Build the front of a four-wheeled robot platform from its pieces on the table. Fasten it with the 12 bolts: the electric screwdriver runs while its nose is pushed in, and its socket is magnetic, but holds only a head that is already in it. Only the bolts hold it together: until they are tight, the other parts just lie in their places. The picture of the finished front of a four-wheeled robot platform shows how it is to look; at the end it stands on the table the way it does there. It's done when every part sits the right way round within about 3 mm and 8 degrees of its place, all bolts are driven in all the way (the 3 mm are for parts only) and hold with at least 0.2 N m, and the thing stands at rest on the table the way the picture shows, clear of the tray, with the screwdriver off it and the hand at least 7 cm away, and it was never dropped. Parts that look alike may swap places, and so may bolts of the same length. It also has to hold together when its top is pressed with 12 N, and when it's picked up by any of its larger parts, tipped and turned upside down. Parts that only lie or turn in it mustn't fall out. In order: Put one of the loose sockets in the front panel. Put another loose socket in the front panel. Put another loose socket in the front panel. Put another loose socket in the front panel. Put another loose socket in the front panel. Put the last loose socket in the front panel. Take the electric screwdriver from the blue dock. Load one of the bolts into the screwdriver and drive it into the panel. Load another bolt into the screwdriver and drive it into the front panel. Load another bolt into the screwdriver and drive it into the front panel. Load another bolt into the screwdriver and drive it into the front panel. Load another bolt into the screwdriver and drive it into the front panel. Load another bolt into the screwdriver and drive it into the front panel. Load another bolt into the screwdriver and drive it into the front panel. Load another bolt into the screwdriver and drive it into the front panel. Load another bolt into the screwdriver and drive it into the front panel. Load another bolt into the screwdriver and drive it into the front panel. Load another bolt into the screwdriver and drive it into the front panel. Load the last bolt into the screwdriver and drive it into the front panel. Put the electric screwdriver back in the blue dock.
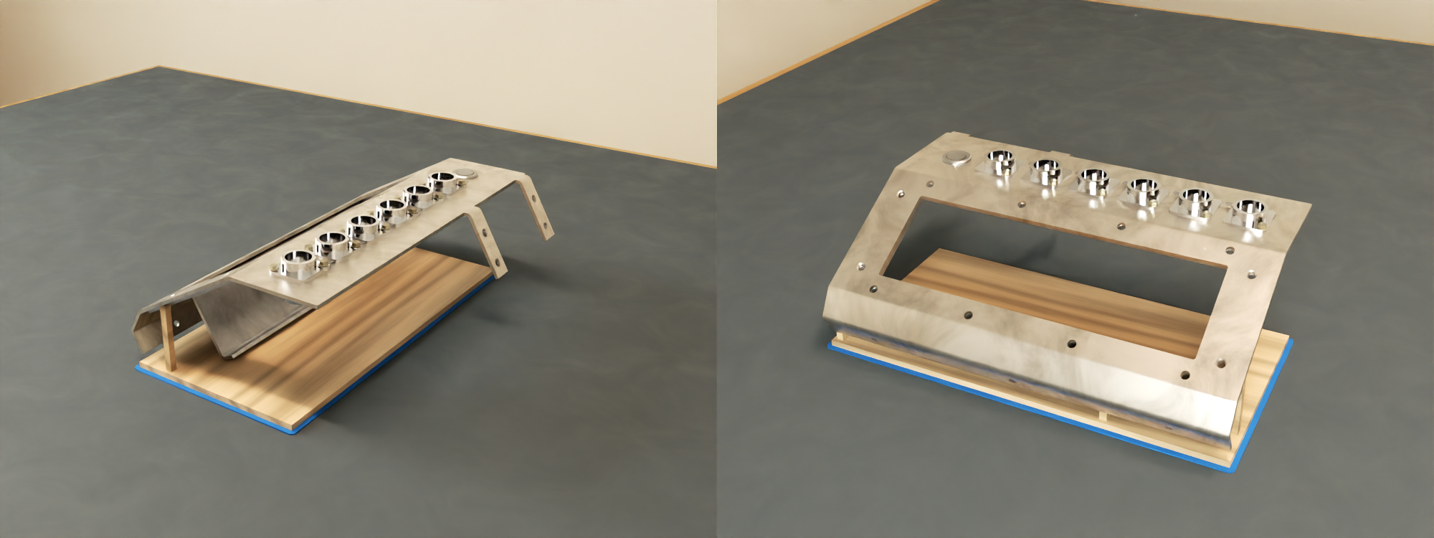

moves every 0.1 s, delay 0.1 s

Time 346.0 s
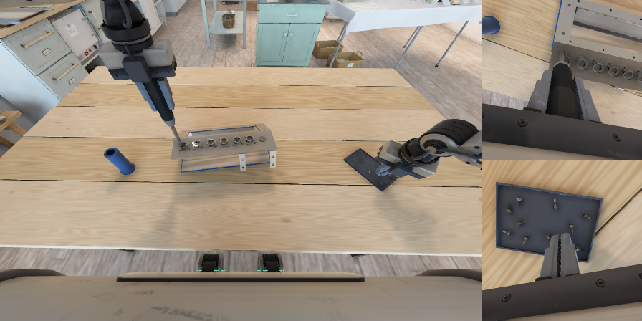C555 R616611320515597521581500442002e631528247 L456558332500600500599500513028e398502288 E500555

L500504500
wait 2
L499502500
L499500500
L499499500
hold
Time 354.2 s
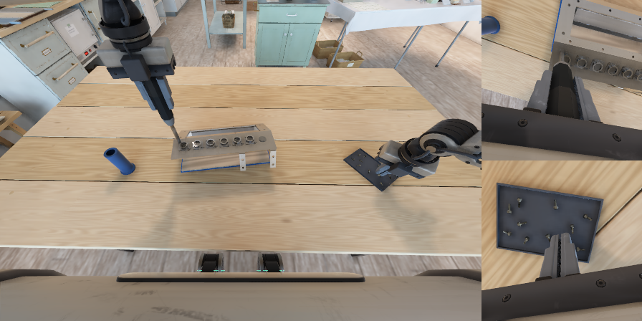C555 R615611320515597521581500441002e631528247 L456557332500600500599500513028e398502287 E500555

R495487498500500501500 L500489500
R486488495500503506500 L504484499500499500500
R473496492499506513500 L509485497500498500500e506489501
R462503489497510519500 L518491493500498500500
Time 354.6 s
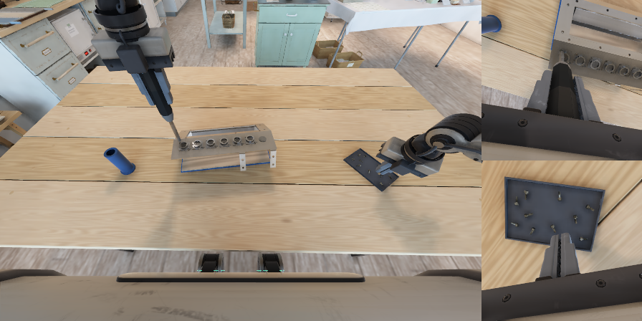C555 R611607318510597520579505439002e631527245 L457553331500600500599500514028e399501287 E500555

R455504486496512523500 L528496488500497500500
R454504485494513526500 L538498484500496500500
R455503486492514527500 L545498481500495500500
R456502487491514527500 L548498478500495500500
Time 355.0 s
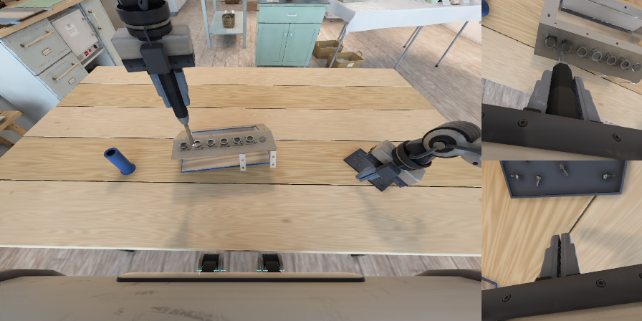C555 R590609312475596513558526423002e632527244 L472552325500600500598500520028e408496292 E500555

R457501488489513527500 L549498477500494500500
R459501488487512526500 L548499478500494499500e536487511
R460502488486511526500 L547500479500494499500
R459501487485510525500 L546500478500494500500
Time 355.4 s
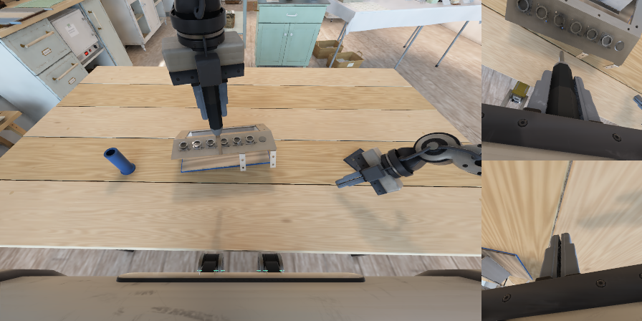C555 R572610306442581504532528409002e631530247 L493551315500600500596500529028e423491298 E500555

R459501487483510525500e496510515 L547500477500493500500
R458500487483508523500 L548500477500493499500
R457499488483507522500 L548499477500494499500
R459500488485505518500 L548499477500494500500
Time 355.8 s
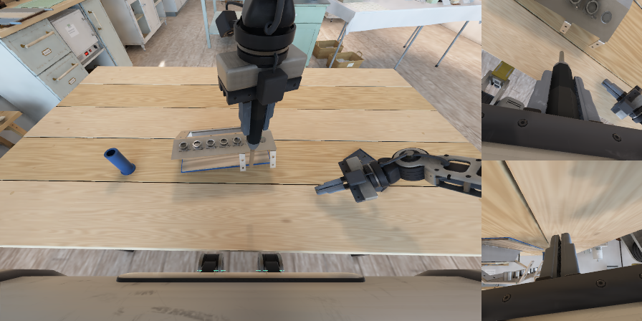C555 R556610301420560496515514402002e629534252 L511552307500600500593500537028e437489300 E500555

R464500490488503514500 L549500477500494500500
R469501492492502509500 L542511480500495500500
R471501494 L531525485500495499500
R474500496 L517533492500495499500
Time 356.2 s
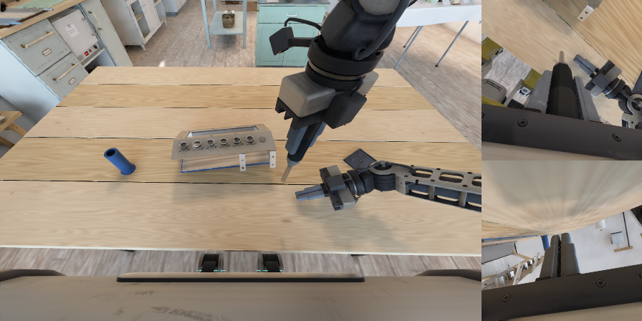C555 R541611297410543492509500400002e626541257 L530556298499600500589501545028e457488299 E500555

R479500497 L506533498500496499500
R487500498 L500527500500498500500
L499518500
L499512500
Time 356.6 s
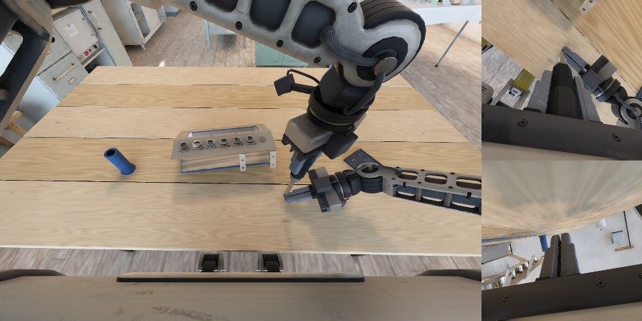C555 R534611296410544492509500400002e625544260 L533568296500600500587500549028e464493300 E500555

L500509500
L500506500
hold
R500499500
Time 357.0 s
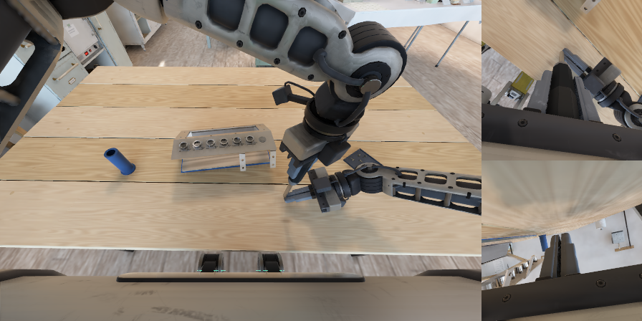C555 R534611296410544492509500400002e625544260 L533572297500600500587500549028e465495301 E500555

hold
hold
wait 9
L502501500
L502503500
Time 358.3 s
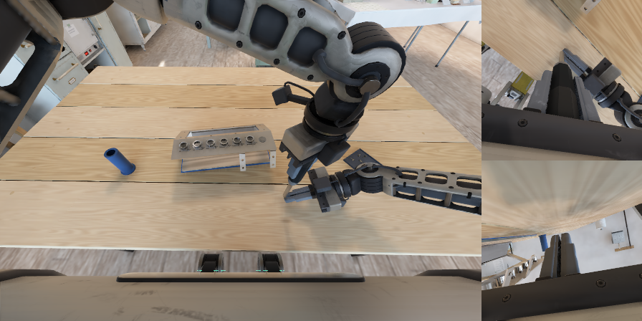C555 R534610296410544492509500400002e625544260 L533572297500600500587500549028e465495301 E500555

L501503499
L500502499
L500502500
hold
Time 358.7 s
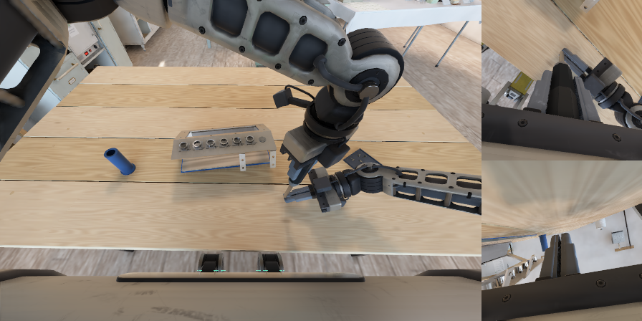C555 R534610296410544492509500400002e625544260 L533574296500600500587500549028e465496301 E500555

hold
hold
L500500500
L501500500
hold
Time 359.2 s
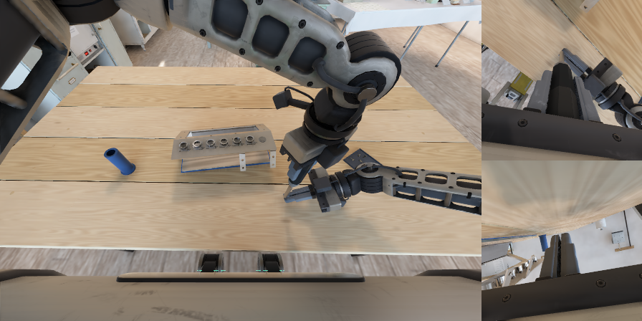C555 R534610296410544492509500400002e625544260 L534574297500600500587500549028e465496301 E500555

hold
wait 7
L500500501500501499500
L500500500500506499500
L500500500500512500500
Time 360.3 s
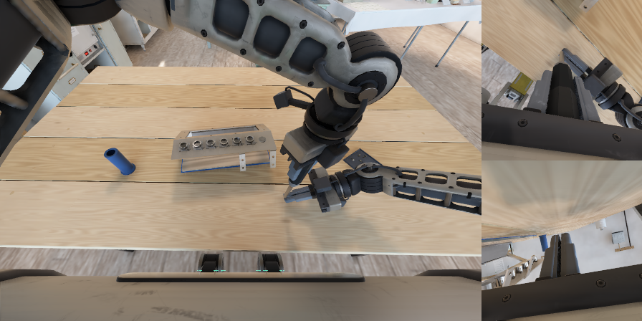C555 R534610296410544492509500400002e625544260 L534574297500600500589500546028e465497302 E500555

L500500500501515500500
L500500500500515500500
L500500500500515500500
L500500500500515500500
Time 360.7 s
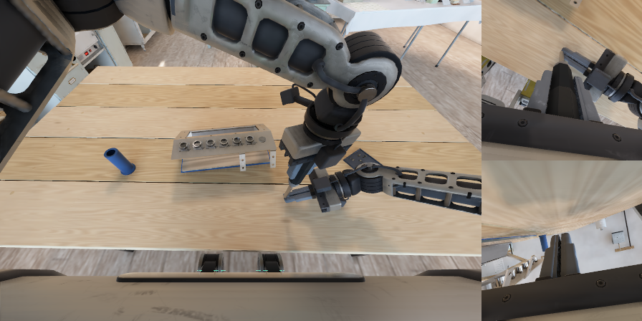C555 R534610296410544492509500400002e625544260 L534574297500600500597500525028e465498302 E500555

L500500500500515499500
L500500500500515499500
L500500500501515500500
L501500500501515500500
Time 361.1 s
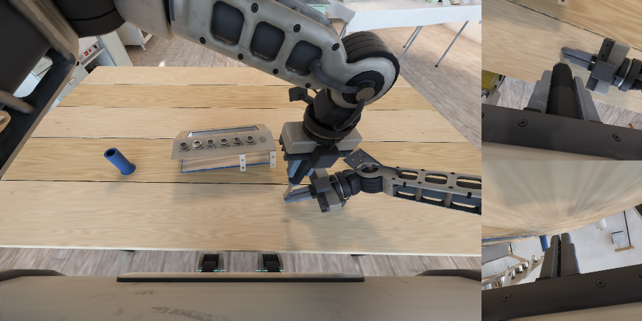C555 R534610296410544492509500400002e625544260 L534574297500600500600500506028e464499303 E500555

L501500500500515500500
L500500500500515500500
L500500500500515499500
L500499500500513499500
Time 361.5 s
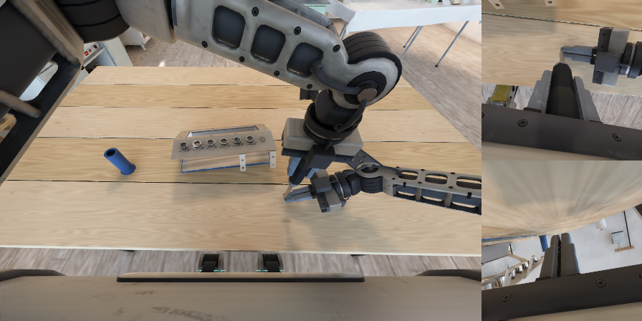C555 R534610296410544492509500400002e625544260 L534574296500600500599500483028e465500303 E500555

L500499500500508500500
hold
hold
R500501500500500500500 L500499500
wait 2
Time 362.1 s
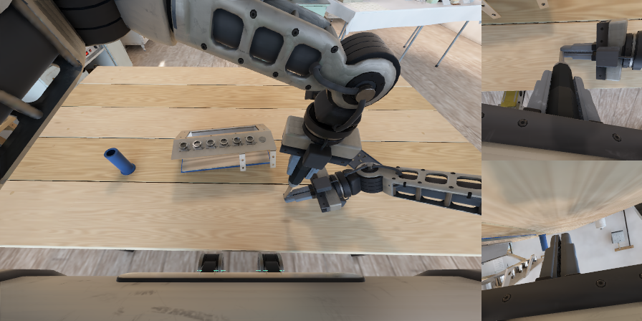C555 R534610296410543492509500400002e625544260 L534574296500600500596500473028e464501303 E500555

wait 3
L500499500500501499500
L500499500500507499500
L500499499500514500500
L500498499500518500500
